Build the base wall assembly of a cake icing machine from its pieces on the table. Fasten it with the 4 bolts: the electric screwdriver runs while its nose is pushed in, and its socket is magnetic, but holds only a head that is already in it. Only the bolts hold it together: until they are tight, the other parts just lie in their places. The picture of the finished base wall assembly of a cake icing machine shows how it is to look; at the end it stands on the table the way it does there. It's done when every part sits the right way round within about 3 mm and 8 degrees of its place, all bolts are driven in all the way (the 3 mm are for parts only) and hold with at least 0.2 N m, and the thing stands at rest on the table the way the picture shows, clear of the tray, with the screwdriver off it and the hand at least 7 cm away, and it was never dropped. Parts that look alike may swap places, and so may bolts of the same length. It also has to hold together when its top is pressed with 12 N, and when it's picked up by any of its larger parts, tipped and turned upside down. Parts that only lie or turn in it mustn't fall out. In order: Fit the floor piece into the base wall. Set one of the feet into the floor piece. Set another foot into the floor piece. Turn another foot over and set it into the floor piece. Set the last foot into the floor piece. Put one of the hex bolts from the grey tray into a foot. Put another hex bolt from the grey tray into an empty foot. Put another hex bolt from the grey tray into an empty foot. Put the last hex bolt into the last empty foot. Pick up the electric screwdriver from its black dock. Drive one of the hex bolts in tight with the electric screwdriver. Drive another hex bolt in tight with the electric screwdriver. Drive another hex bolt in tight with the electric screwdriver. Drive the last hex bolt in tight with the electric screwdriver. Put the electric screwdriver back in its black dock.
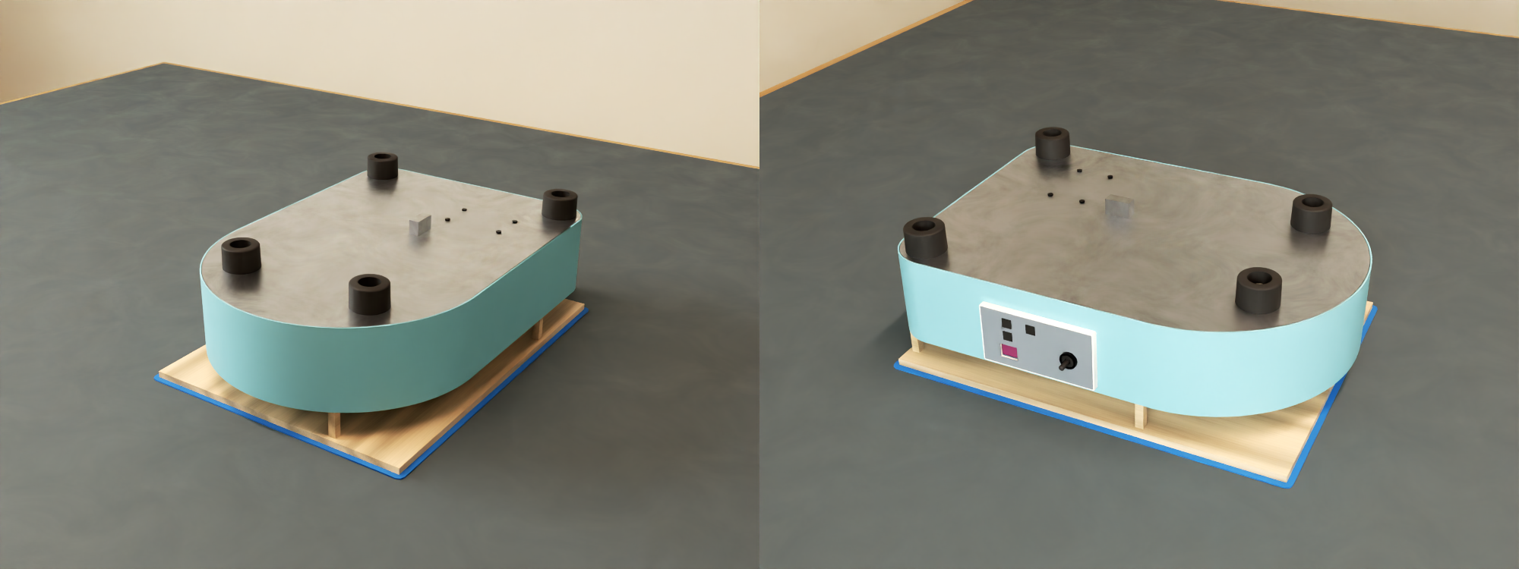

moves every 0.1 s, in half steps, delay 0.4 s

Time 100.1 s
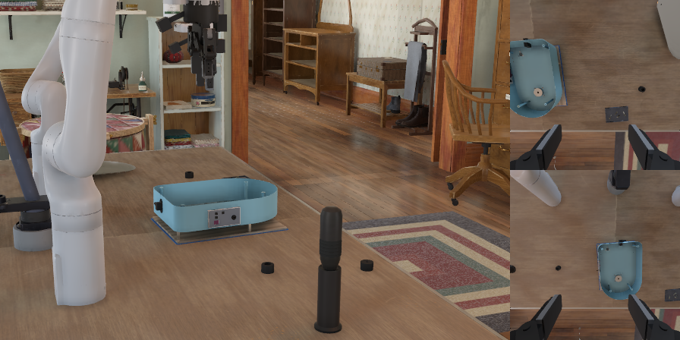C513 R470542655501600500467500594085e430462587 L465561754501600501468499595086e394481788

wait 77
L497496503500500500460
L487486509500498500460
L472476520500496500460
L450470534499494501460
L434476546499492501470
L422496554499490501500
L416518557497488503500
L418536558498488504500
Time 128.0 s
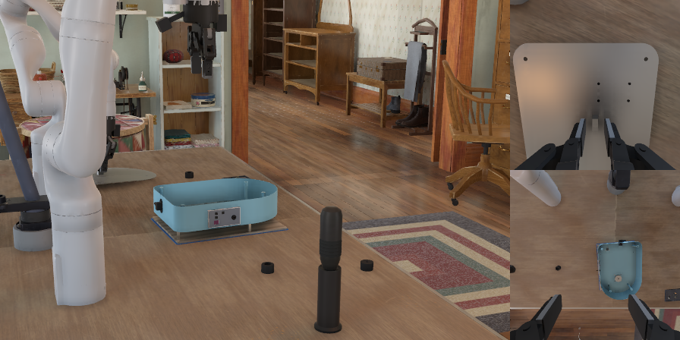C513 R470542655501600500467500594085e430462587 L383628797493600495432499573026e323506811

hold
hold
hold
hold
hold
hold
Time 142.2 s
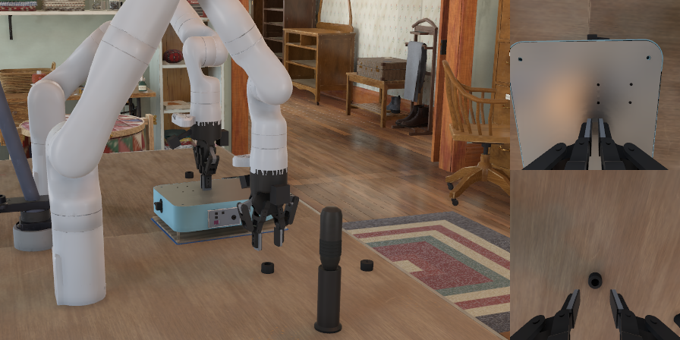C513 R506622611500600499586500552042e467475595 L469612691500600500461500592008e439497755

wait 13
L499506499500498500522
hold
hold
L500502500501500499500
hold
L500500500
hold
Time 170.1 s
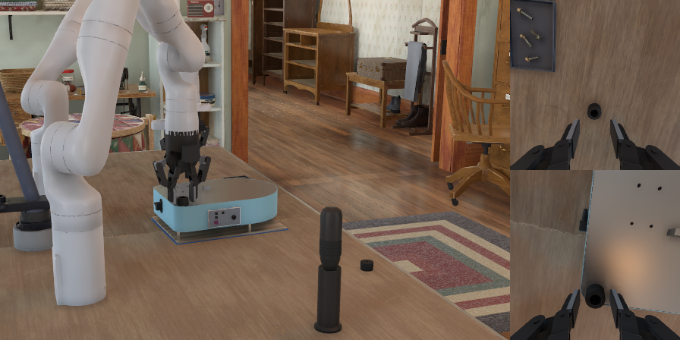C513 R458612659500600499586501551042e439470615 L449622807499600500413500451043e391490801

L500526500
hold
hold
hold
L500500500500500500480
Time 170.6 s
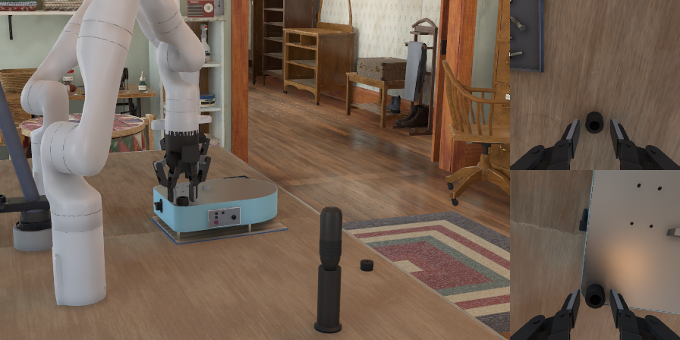C513 R458612659500600499586501551042e439470615 L449632807499600500413499451043e396495804

hold
hold
hold
hold
hold
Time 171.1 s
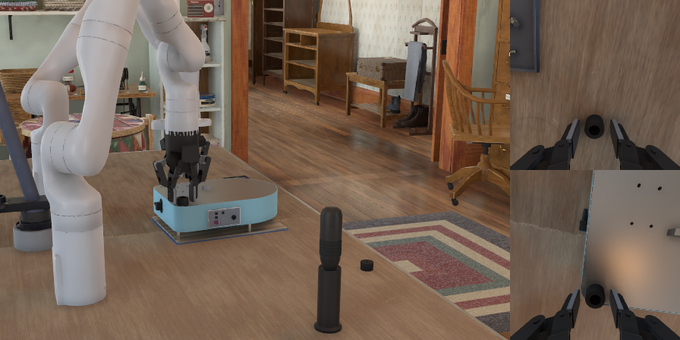C513 R458612659500600499586501551042e439470615 L449633807499600500413499451033e396495804

L500500500500500500496
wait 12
R500496500 L500496500
R500482500 L500482500
R503468500 L499468493
R514456495 L499454472
R530452486 L497450449
R552450477500502500500 L497448430
R568458468 L494454416
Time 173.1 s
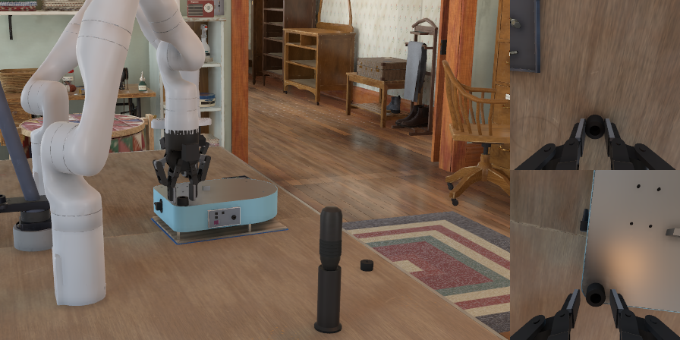C513 R458609659500600500586500552042e438469612 L449630807499600500413500451026e394493803

R584476465499504501500 L495460411
R590496462 L495464411
R591510458 L495468408
R591518458500502500500 L495470405
R591522458500504500500 L494474406
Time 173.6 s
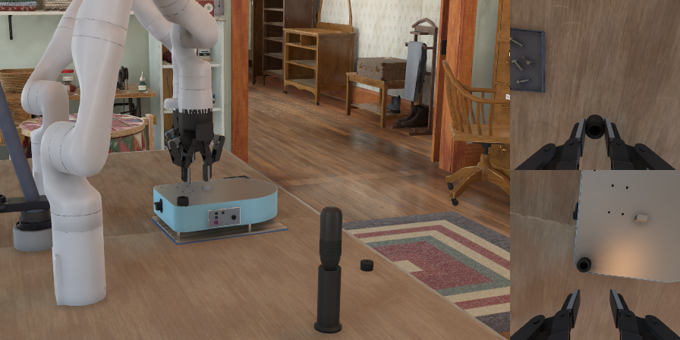C513 R471597653500600500586500551042e439466603 L448617790499600501413500451026e392481789

R590526459499504499500 L492476405
R590526459 L494478403e501482456
R591528461500502500500 L494476403
R591526461501504499500e558528504 L494476403
R590526459 L495476405
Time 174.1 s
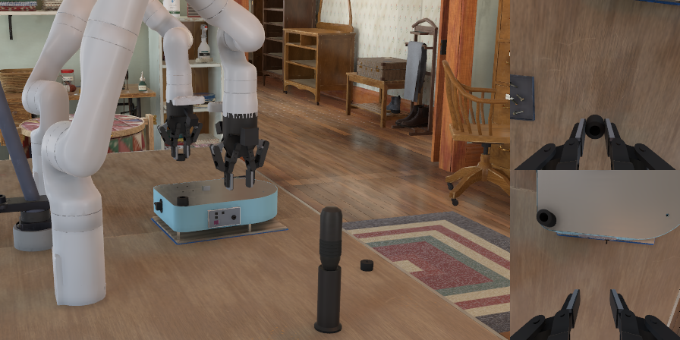C513 R496601642499600499588501548042e452470604 L446609764499600501413500451026e392473774

R590524459 L495478405
R590526459500504500500 L494480403
R587528462 L494484403
R587530462 L494488403
R584530465499502499500 L496492406
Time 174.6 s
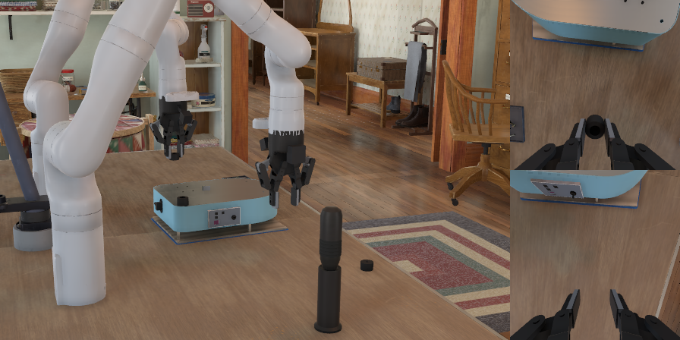C513 R520608631500600499589500546042e468478604 L444603738499600501413500451026e392469761

R581528467499504499500 L496496412
R574530468 L496506418
R565528471 L497514425
R549524480501502499500 L496516445
R532516488 L497512467
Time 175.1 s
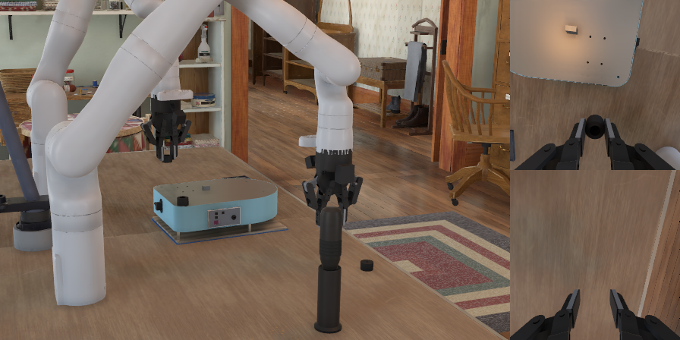C513 R543616621500600499590501544042e485490601 L443599713499600501413500451026e398468750

R516508494 L499508484
hold
hold
hold
L500498500
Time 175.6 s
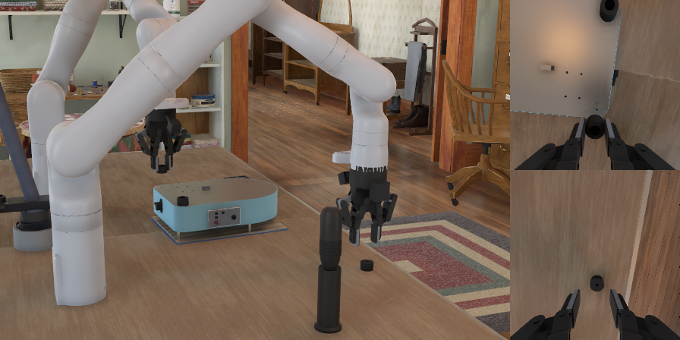C513 R557622615499600499590501543042e494498599 L442603698499600500413499451026e406471744

hold
hold
hold
hold
hold
hold
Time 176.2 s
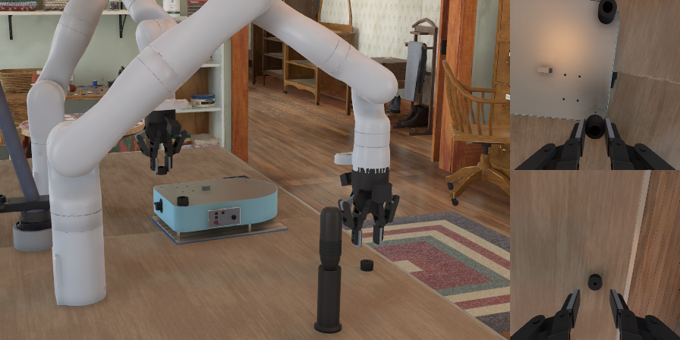C513 R557622615500600499590500543042e494498599 L442603697499600500413499451026e405471744

hold
L500504500
L500516500
L499526501
L500530503
L499528501e521510500
L497520500
L500512500
L500508500
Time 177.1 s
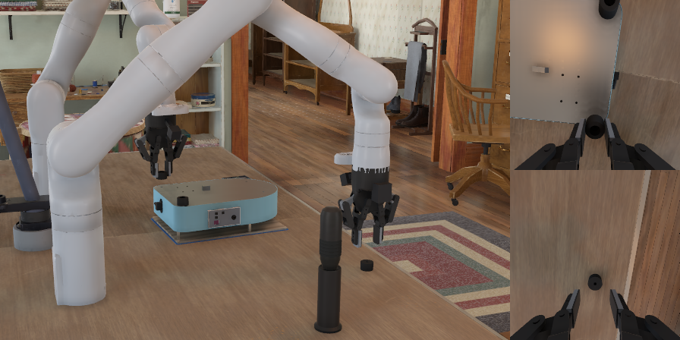C513 R557622615500600499590500543042e494498599 L442607698499600500413499451026e409472743

L500506500
L500506500
L500504500
hold
hold
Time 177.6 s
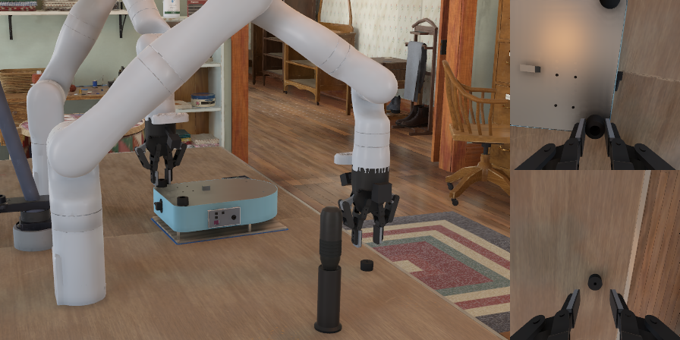C513 R557622615500600499590500543042e494498599 L441611698499600500413499451026e412474743

hold
hold
hold
hold
L500504500500500500516
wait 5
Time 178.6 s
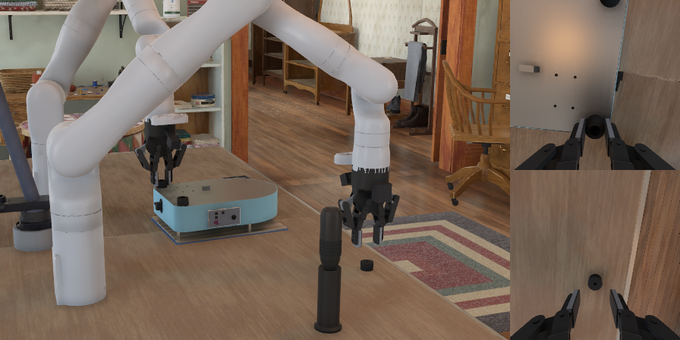C513 R557622615500600499590500543042e494498599 L441611698500600500413500451036e412474742

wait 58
R500504500
R501518499
R500532497
R500538497
R501534499
R500530500
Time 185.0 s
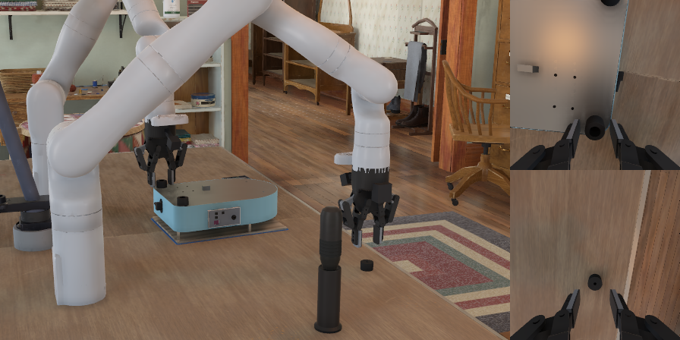C513 R557622615500600499590500543042e494498599 L441612698499600500413500451042e412474742

R499526499e508512512
R500512500
hold
R500500500
R501500501500500500481
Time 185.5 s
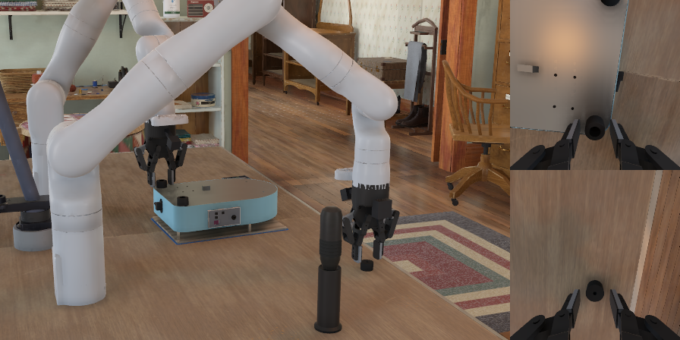C513 R557631615500600499590500543042e498503600 L441612698499600500413500451042e412474742

hold
R500500500
hold
hold
hold
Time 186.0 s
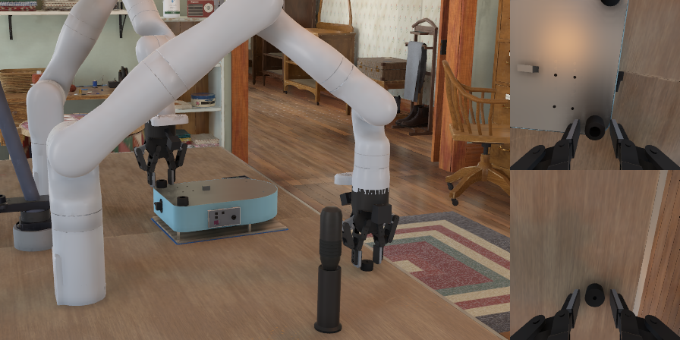C513 R558632615500600499590500543042e498503601 L441612698499600500413500451042e412474742

R500498500500500500496
hold
hold
hold
hold
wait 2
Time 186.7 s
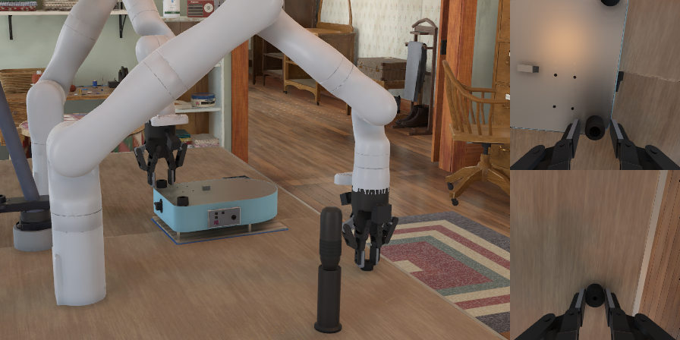C513 R557632615500600499590500543026e498503601 L441612698499600500413500451042e412474742

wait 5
R500496500 L500494500
R500482500 L500480500
R497464506503502500500 L509466498496498498500
R485448516511506503500 L529462496482492495500
R473440527519512510500 L550462493468486491500
R466438536525516513500 L567462491458484489500
R461438546530518513500 L573464488452484489500
R453438550534520517500 L578462489448482490500
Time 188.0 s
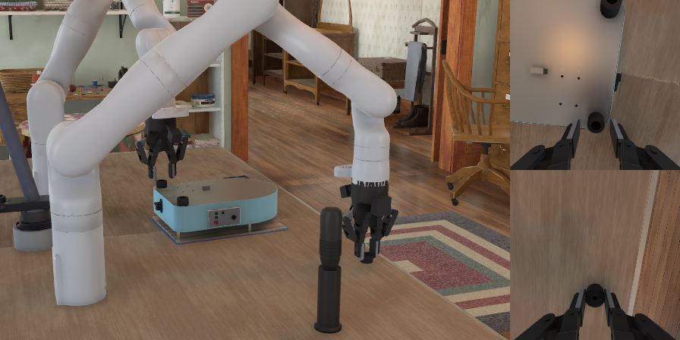C513 R556625617499600503591500541026e495499598 L444606697501600495414498449042e407472747

R449434554539522522500 L583458487444480491500
R446432559541522525500 L583454490439480493500
R444430564543524526500 L580452490435480494500
R443430562541522530500 L575450494434482495500
R443432562541520530500 L568452495435484497500
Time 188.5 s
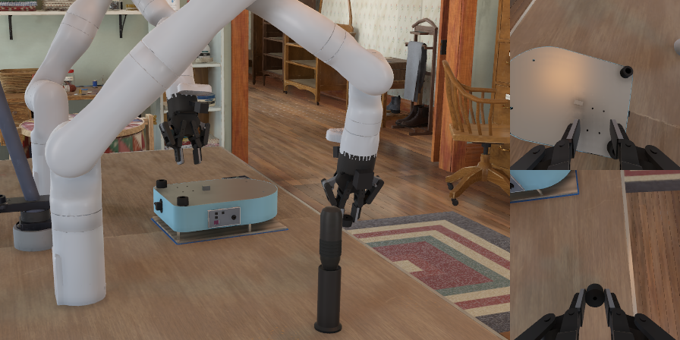C513 R544609629489594531597504524026e489491586 L463595694515588455422482440042e405478774

R443434562539520532500 L565452498435486497500
R443432565539520535500 L561452496434490498500e522704612
R443430565541518536500 L558452502435492499500
R440434565540514539500e509512471 L551454500436494501500e520710555
R439438563542514540500 L544462504445496501500
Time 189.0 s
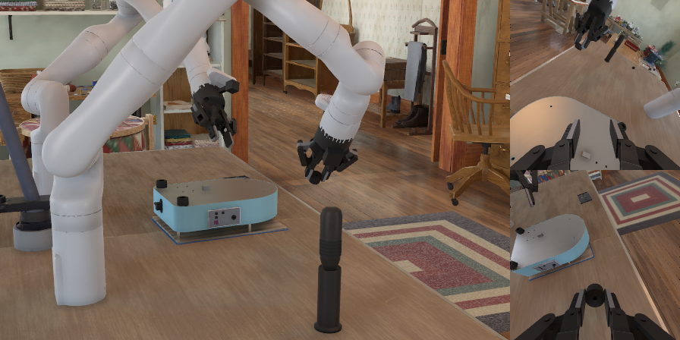C513 R529591645477572565597523509026e486487574 L482582692528550418430452447042e411515813

R437440565542512543500 L531474502460498501500
R439454563542510543500 L518484500476500500500
R441470563539506543500
R451488553533504537500
R466504536525502528500
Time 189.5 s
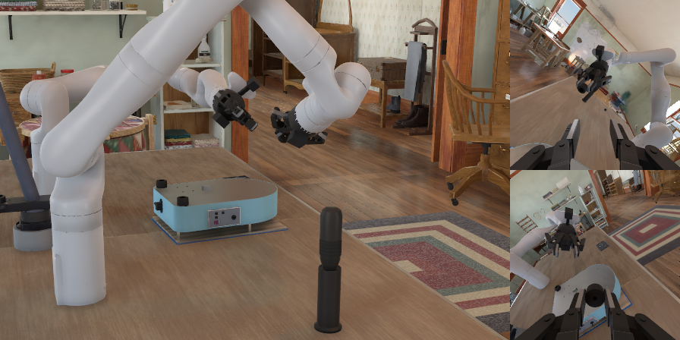C513 R513573663469535588585553509026e488490566 L495571693532505405433431473042e415561826

R479512522516502518500
hold
R497502503
hold
hold
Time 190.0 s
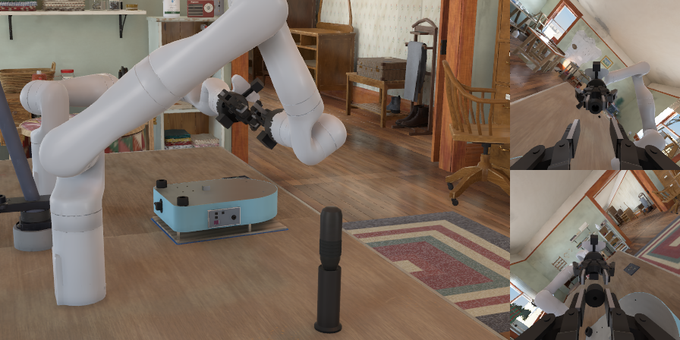C513 R502570675467501594567570523026e501505563 L496570693532501405432430477042e416566825

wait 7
L501500499
L503500489
L507498478499500501500
L510498469
L512498468
L510498472
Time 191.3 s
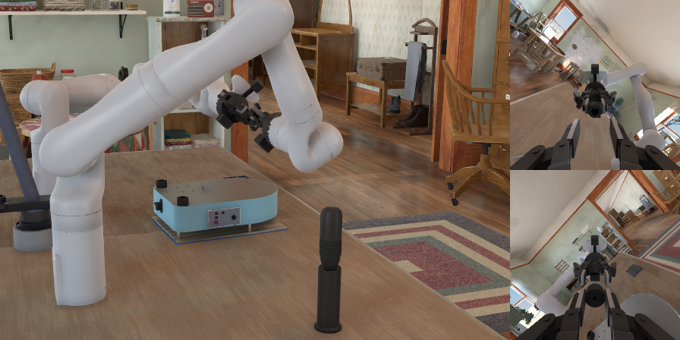C513 R501571676467500594567571523026e501506564 L496570693532501405432430477042e417566825

L507500478
L508500482
L507500481
hold
L503500497
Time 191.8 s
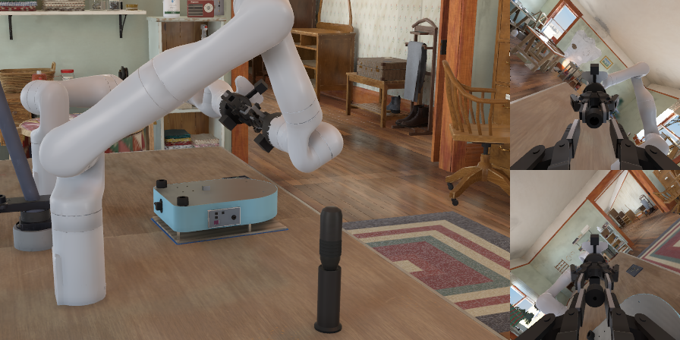C513 R501571676467500594567571523026e501506564 L498570685532500405433429477042e423567821

L500500500500500500481
hold
hold
hold
hold
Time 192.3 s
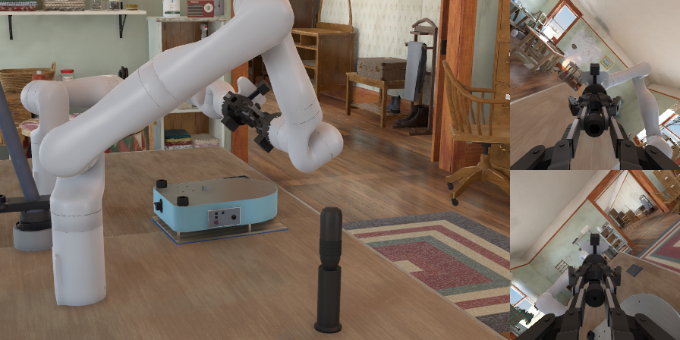C513 R501571676467500594567571523026e501506564 L500570682532500405433429477042e425567819

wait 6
R499500501500500500516
hold
hold
R500500500
hold
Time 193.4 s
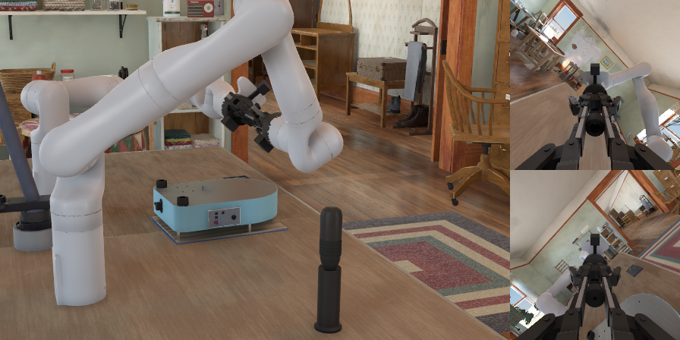C513 R501570675467500594567571523026e501506563 L499570682532500405433429477026e425567819

hold
hold
hold
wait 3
R501500499
R505500488 L497500511
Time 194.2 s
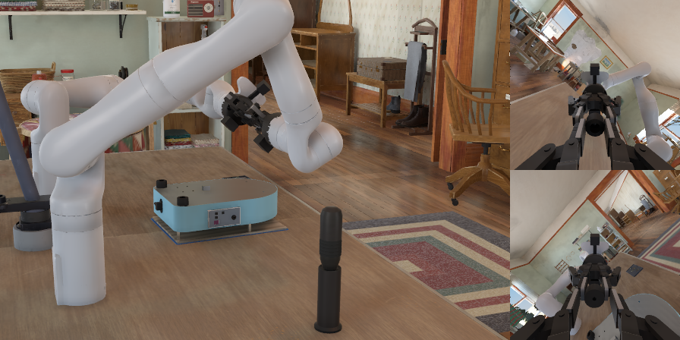C513 R501571676467500594567571523042e501506563 L499570682532500405433429478026e425567819

R511500471 L492500526503500500500
R517500447 L489512539515500505500
R519494429497500500500 L488524540532500512500
R514484417492500500500 L492534536543500515500
R503470417487498498500 L494538532550500517500
R495468413480498496500e431430484 L496542528554502518500
R489470407476498497500 L497542530557500519500
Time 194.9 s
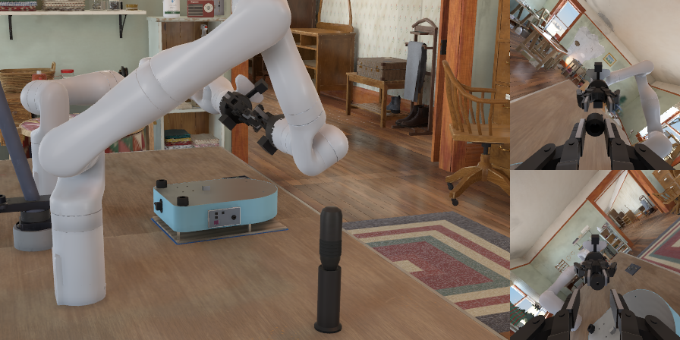C513 R504570665467501594567571522042e499504557 L497573689532512406436430469026e420553822

R487482404473500497500 L497544532558500520500
R485502403473500497500 L494544532558500520500
R484518401475500496500 L494542535560500519500
R484528401475500496500 L494542535561500520500
R484532401473500497500 L495540534560500522500
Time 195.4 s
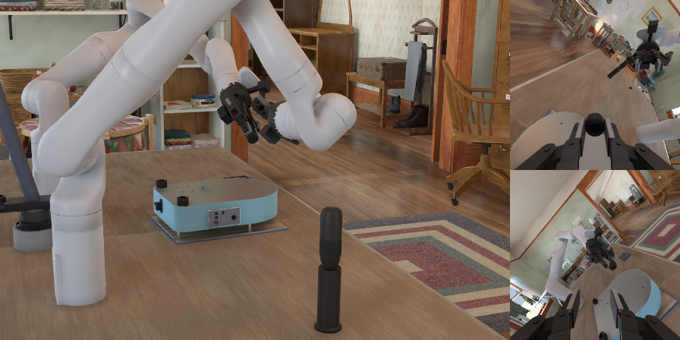C513 R503563640468519593569572509042e481487552 L496584697525559424447443438026e417505800

R485536403473500497500 L495540534558500520500
R487540404473500497500 L495540534557500519500
R485542406473500497500 L494540529556500517500
R485542406475502496500 L497532524545500514500e541514417
R485542406475502496500 L496524517533502510500
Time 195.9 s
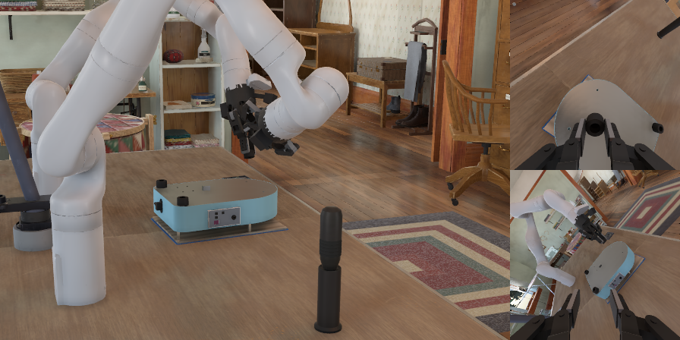C513 R499570614470541586571570491042e469480548 L495595707511593465455473415026e422485764

R485542406473502497500 L497516511519502507500
R488542406472502496500 L497510500508502503500
R488540406473502494500
R489540405475502496500
R487540404475502496500 L500502497500500500500
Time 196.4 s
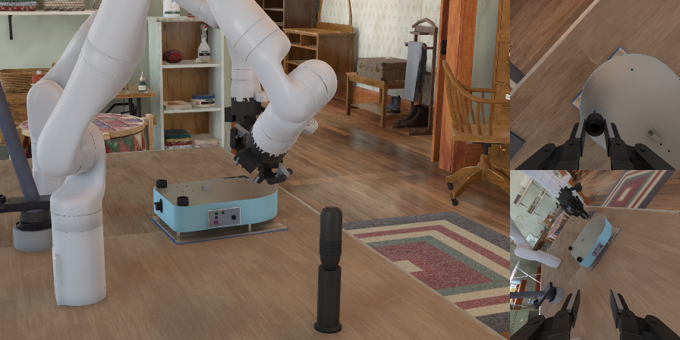C513 R495582588474561575572564473042e463478546 L494601713500600498456499410026e430486745

R487540404475502496500
R487540404473504494500
R487542404473504494500
R485540406475504496500
R487540404475504496500
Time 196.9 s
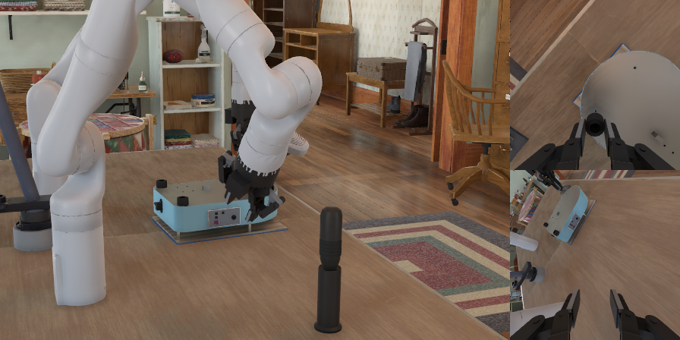C513 R491592562479577560574553458042e459477544 L494602713500600500456500410026e431487744

R487540404473504494500
R487540404473504494500
R487540404475506493500
R487540404475506493500
R487538404475506493500
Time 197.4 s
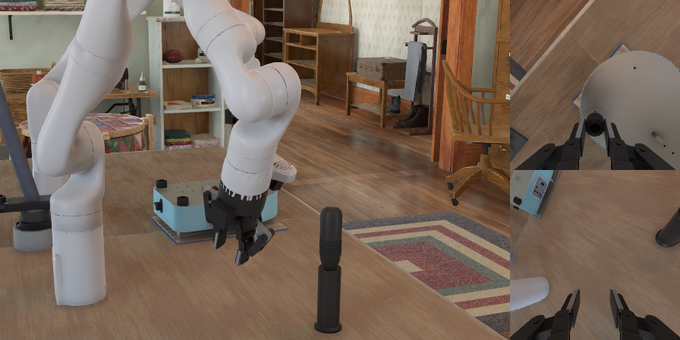C513 R487603536485590541574538444042e457477541 L494602713499600500456500410026e431487744

R486536407475504493500
R486534410475504493500
R487532414478504493500
R490528417478504493500
R490524420478504493500
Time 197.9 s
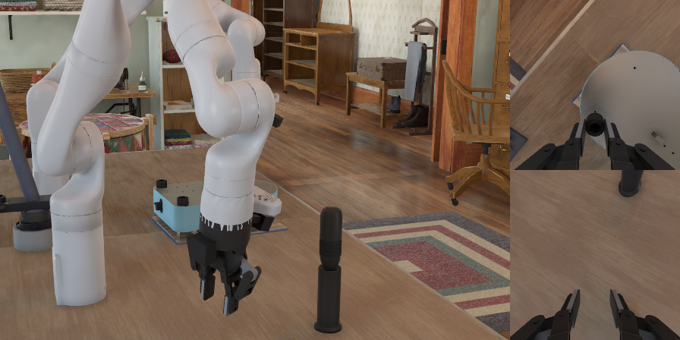C513 R484613513491597523573522435042e456478537 L494602713499600500456500410026e431487744

R491520436482504495500
R493516453488504495500
R500508476492502497500
R499502490
Re505498506
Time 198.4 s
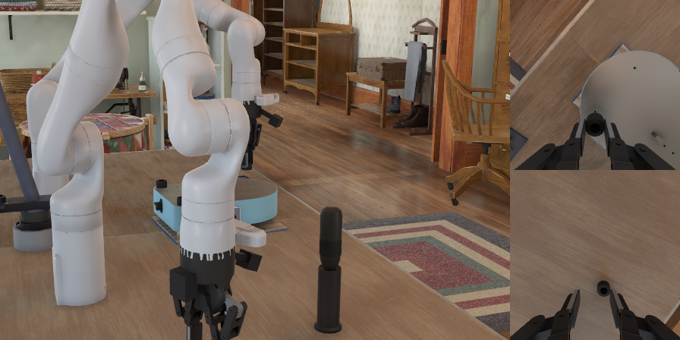C513 R480621489497600503571504429042e455481530 L494602713500600500456500410026e431487744

hold
hold
hold
hold
hold
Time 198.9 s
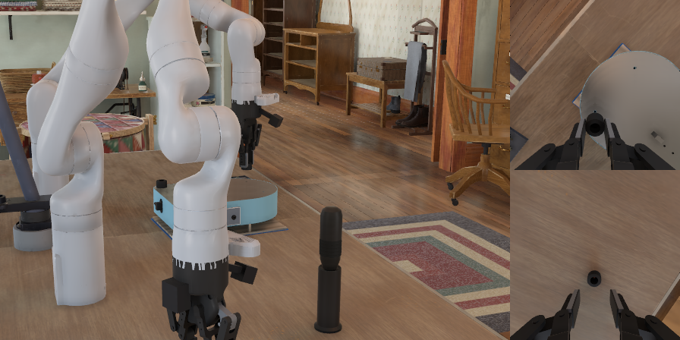C513 R480622485499600500570501429042e456482530 L494602713499600500456500410026e431487744

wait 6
L499510501
L497522500
L497530500
L499528499500500500500
L499522501
L499518501
L501510501
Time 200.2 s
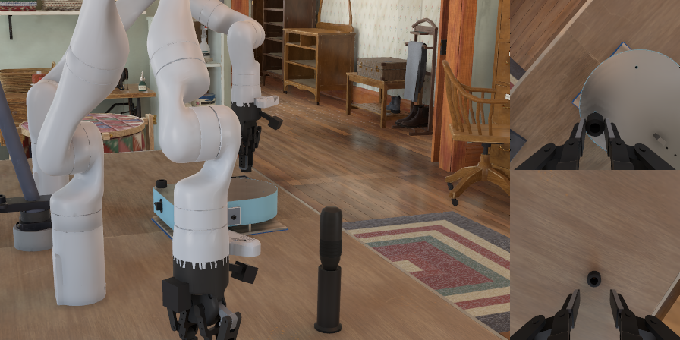C513 R480622486499600499570500429042e456482530 L493605713499600500456499410026e432488744

L501508501
L500504500
L500504500
hold
hold
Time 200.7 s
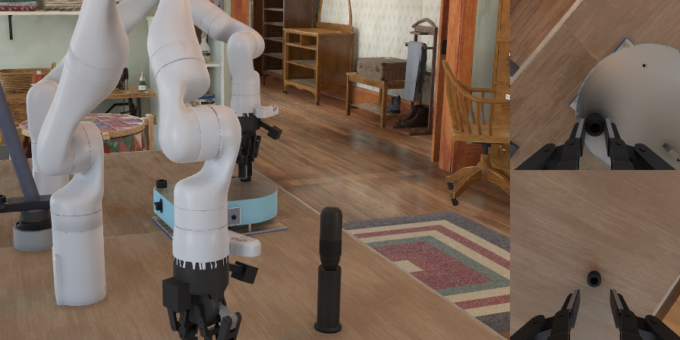C513 R480622486499600499570500429042e456482530 L493610713499600500456499410026e434490744

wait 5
L500502500
L500502500500500500516
hold
hold
hold
L500498500
hold
hold
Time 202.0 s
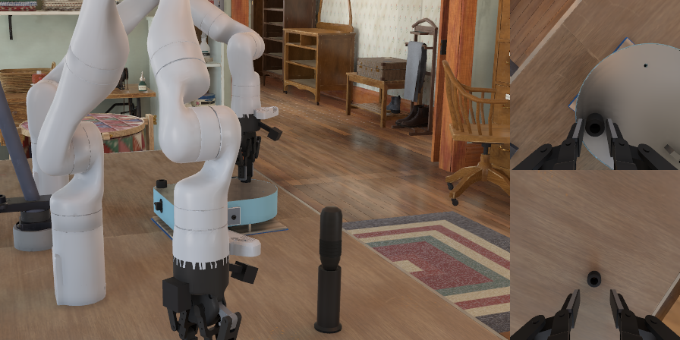C513 R480622486499600499570500429042e456482530 L493611713499600500456499410042e434490744

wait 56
R501512501
R503526503
R500538506
R500540503
R500536503
